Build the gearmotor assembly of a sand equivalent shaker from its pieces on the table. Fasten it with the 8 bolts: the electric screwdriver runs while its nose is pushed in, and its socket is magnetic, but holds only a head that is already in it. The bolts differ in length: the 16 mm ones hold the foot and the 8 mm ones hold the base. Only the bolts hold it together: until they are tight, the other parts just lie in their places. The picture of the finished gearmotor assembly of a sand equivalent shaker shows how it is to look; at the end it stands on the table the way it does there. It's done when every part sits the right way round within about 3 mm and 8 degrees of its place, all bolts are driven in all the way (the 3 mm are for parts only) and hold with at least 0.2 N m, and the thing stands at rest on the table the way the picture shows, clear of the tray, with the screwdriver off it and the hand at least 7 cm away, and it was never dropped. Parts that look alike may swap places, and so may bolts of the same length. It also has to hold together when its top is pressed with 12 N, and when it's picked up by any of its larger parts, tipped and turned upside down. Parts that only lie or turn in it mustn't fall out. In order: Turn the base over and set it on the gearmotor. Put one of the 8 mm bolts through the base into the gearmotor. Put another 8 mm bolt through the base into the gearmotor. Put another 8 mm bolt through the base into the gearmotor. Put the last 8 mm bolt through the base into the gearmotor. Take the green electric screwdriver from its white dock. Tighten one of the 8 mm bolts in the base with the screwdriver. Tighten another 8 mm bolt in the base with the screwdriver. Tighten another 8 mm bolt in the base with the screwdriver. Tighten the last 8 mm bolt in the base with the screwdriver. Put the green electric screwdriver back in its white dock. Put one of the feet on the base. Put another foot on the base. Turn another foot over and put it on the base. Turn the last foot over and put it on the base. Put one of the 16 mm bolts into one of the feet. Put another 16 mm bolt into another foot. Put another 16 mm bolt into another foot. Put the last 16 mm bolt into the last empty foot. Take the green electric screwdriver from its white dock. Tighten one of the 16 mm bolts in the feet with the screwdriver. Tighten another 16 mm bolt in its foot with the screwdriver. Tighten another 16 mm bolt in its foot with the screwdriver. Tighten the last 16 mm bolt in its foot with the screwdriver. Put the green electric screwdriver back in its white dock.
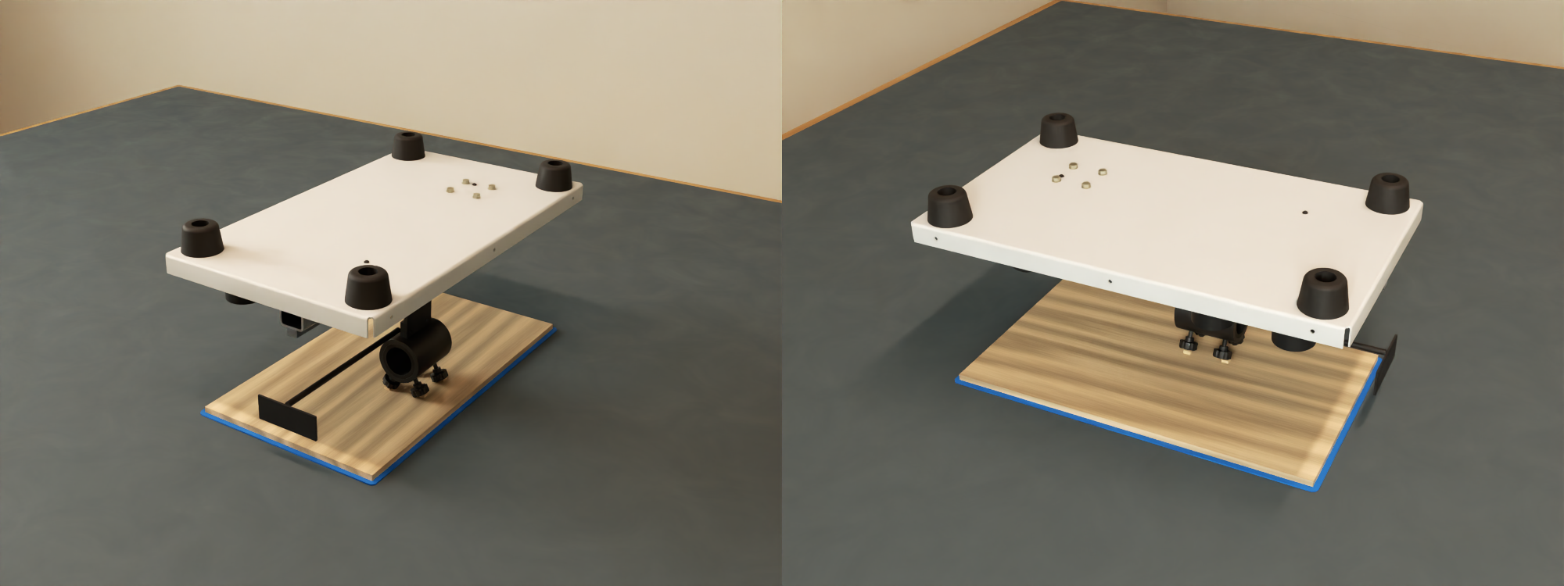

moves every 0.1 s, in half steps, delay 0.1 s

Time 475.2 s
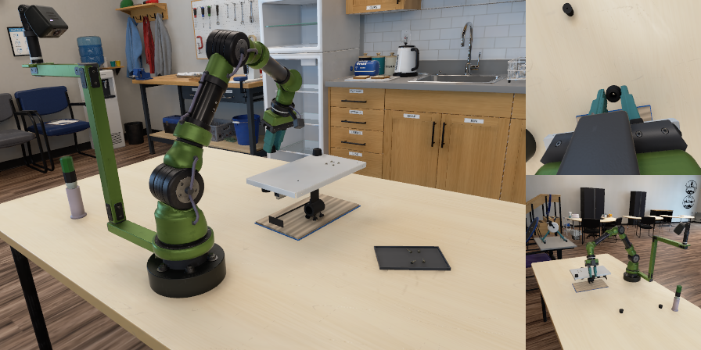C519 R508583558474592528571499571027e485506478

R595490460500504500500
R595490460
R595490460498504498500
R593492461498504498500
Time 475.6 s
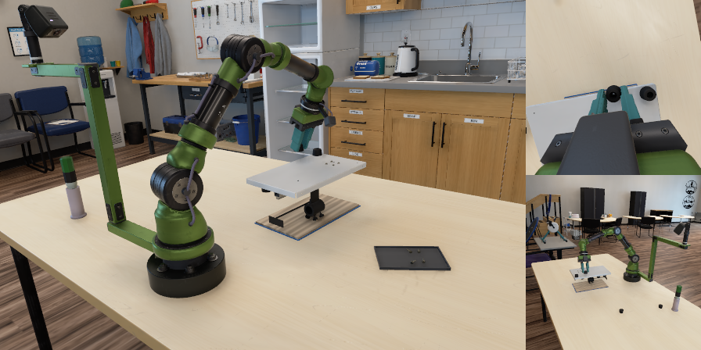C519 R529581550474592528572499569027e494510477

R593494461498504500500
R593498461500506500500
R593500463500506500500
R585506465498504500500
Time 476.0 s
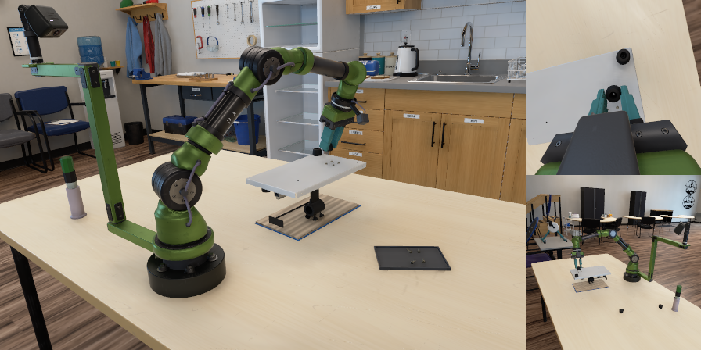C519 R549580541475593529575499566027e504518476

R573514469498504500500
R551520478
R530526489
R514524495
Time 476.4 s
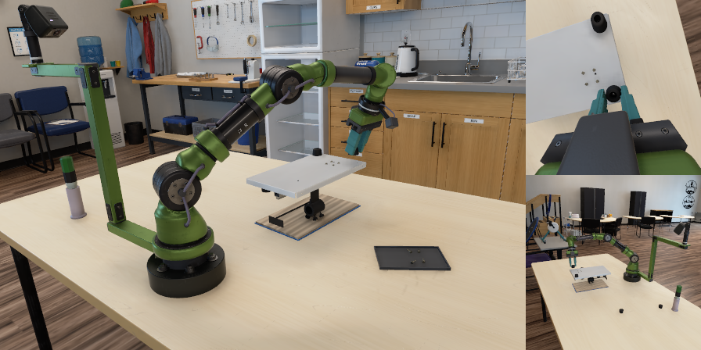C519 R563583535476593528576500565027e512527477

R504518498
R500512500
hold
hold
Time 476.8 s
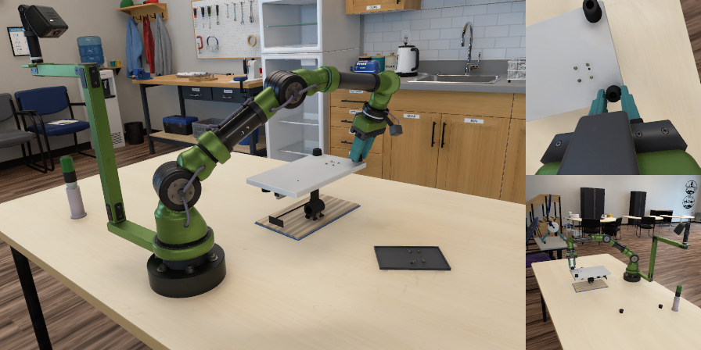C519 R564587535476593528576500565027e512528477

hold
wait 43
R500500500500500502500
R500502500498500504500
R500506500
